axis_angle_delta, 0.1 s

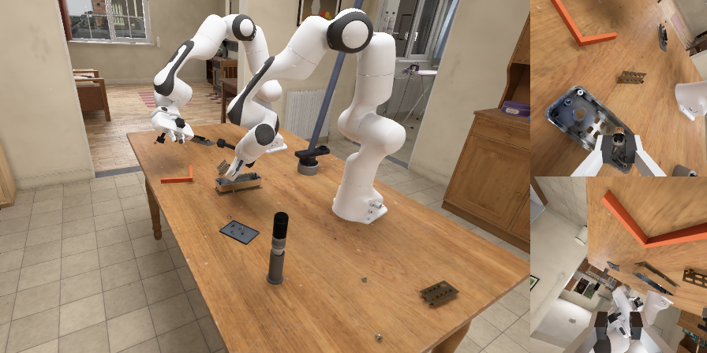R 571 -200 166, -1 83 -56, -83 -32 -46, 23. L 404 35 134, -1 -75 -66, -68 -48 55, 12. Camera 879 1028 630, -47 -76 -45, -87 50 6

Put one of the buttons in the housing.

right position: 0.7 -5.0 -1.4; rotation: -0.75 -0.53 0.40 9.9
left position: -2.8 -0.8 -1.8; rotation: 0.70 -0.47 -0.54 18.8; gripper: 0.0
